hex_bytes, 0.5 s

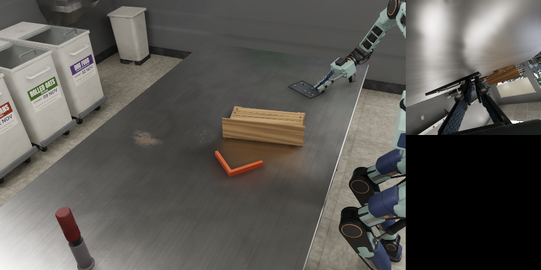R 500 836 1464, -80 39 -46, 45 -13 -89, 11. Base. Camera 859, -4 59 80, 100 6 0

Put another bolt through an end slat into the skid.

7978297D388B7F7694CBD800800800
